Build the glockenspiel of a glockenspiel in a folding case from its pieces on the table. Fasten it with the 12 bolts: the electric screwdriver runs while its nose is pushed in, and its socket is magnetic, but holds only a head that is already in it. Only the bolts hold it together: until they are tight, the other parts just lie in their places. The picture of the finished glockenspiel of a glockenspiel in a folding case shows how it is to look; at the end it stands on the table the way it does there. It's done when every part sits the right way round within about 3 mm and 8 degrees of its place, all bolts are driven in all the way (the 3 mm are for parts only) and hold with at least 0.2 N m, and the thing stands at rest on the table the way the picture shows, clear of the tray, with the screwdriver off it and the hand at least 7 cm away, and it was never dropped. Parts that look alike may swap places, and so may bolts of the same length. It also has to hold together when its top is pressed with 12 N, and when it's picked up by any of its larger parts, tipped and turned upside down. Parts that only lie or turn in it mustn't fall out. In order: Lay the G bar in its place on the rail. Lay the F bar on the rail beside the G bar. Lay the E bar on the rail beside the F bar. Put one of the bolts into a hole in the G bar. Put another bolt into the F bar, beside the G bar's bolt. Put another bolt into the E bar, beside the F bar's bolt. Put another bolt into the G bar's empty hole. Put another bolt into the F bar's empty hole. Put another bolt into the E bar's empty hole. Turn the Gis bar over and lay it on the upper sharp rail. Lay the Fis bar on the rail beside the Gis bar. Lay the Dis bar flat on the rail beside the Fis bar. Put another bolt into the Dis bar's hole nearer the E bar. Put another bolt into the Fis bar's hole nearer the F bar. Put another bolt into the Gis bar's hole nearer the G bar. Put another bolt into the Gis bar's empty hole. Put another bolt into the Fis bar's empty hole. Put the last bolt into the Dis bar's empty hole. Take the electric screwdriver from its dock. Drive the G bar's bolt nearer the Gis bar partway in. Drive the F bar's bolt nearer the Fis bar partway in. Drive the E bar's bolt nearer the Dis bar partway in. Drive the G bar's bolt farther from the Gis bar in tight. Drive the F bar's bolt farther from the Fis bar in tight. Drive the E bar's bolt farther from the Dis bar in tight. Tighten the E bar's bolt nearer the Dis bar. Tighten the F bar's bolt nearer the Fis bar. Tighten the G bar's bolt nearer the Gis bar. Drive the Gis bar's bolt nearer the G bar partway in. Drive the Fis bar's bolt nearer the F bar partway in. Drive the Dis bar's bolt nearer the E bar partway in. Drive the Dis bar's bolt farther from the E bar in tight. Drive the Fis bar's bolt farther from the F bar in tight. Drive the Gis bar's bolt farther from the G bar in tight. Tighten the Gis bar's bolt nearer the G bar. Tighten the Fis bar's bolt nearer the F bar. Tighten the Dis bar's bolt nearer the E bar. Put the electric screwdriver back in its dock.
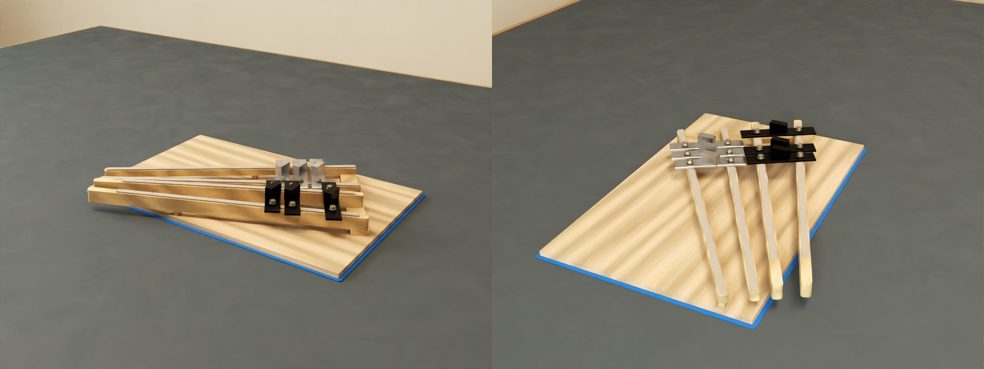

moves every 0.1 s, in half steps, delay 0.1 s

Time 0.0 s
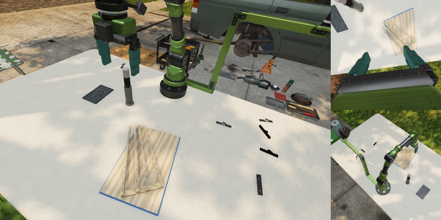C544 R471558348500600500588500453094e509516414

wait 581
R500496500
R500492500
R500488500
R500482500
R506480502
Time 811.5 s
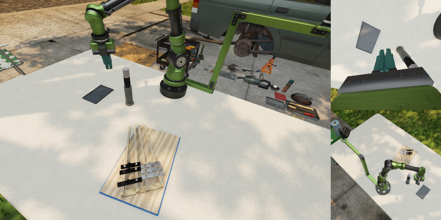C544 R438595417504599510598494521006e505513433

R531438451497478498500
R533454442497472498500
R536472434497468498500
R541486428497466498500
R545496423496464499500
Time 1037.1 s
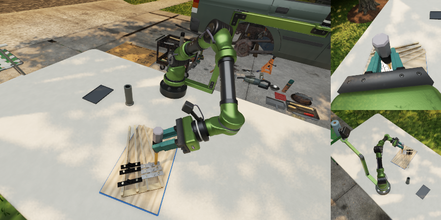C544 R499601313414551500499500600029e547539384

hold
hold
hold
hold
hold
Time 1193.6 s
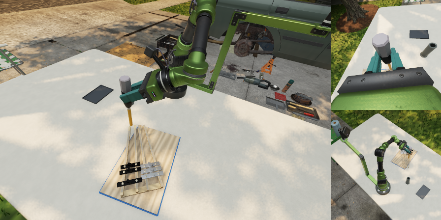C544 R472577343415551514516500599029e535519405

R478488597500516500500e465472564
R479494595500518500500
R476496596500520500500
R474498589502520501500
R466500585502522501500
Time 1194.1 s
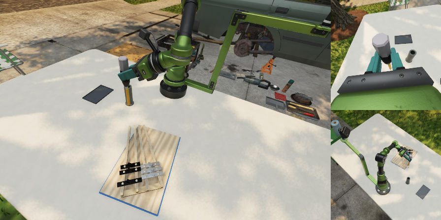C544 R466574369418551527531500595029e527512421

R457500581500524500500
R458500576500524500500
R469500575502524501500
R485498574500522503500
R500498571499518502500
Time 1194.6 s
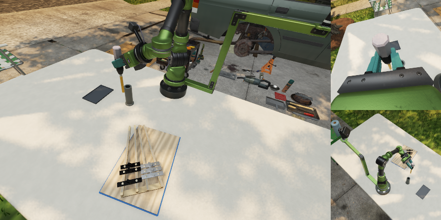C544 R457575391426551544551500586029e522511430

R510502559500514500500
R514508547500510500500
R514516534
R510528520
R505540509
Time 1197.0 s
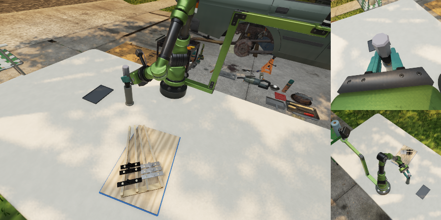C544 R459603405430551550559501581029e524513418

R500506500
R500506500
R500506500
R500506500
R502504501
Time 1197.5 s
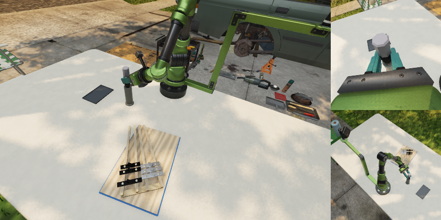C544 R459604405430551550559501581029e525514416

R502502501
hold
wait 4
R500502500501502498523
hold
hold
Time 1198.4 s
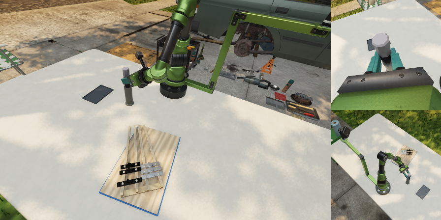C544 R459605405430551551559501581029e525514415

hold
hold
hold
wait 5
Re489498504
hold
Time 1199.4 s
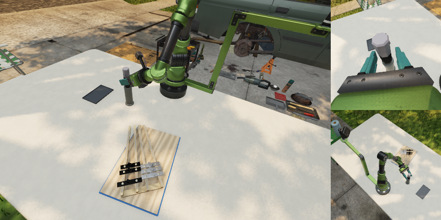C544 R459605405431551551559500581052e525514415

hold
R502500497
R508500493
R514500488
R521498483
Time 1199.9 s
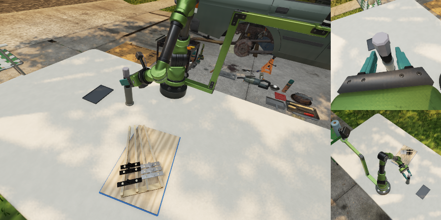C544 R460605404431551551559500581052e524514416

R527494478
R533490475
R537486473
R537482473
R531480476
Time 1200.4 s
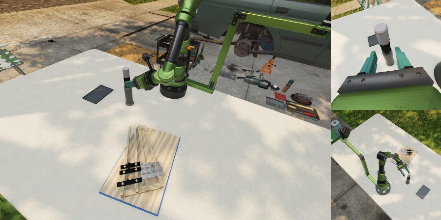C544 R468603398431551551559500581052e526514415

R525480481
R518484486
R512490491502500501500
hold
hold
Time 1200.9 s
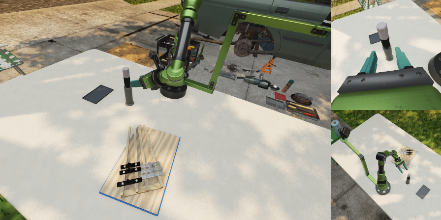C544 R474598394430551551559500581052e527514417

hold
hold
hold
hold
hold
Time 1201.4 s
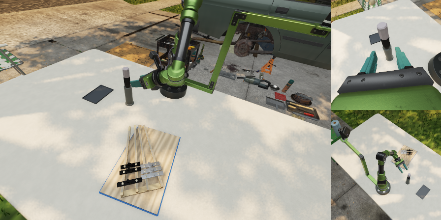C544 R474598394430550551559500581052e527514417

hold
hold
hold
hold
hold
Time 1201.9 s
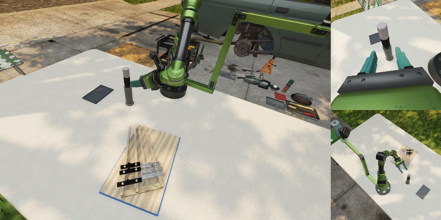C544 R474598394430550551559500581052e527514417

done
